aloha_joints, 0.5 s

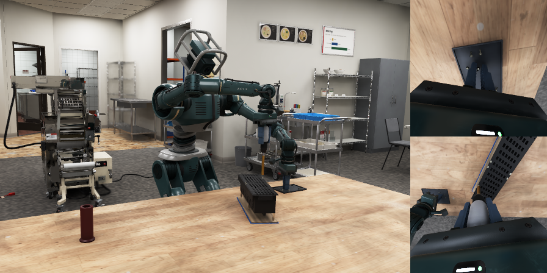R joints 107 18 -106 71 109 -86 50, 544 -88 272, -1 -1 -100, 0 -100 1, 35. L joints 57 28 -73 77 62 -84 99, 509 156 16, 0 0 -100, -79 61 0, 11. Torso joints 400. Base. Camera 1454 -1353 502, -70 70 -14, 71 71 2
[0.999, 0.492, -1.282, 1.344, 1.085, -1.459, 1.722, 0.10, 1.866, 0.308, -1.850, 1.238, 1.898, -1.500, 0.877, 0.31, 0.400, 0.000, 0.000, 0.000]

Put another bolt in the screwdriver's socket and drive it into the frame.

[1.008, 0.500, -1.272, 1.314, 1.095, -1.457, 1.685, 0.10, 1.867, 0.309, -1.849, 1.238, 1.898, -1.501, 0.878, 0.00, 0.400, 0.000, 0.000, 0.000]
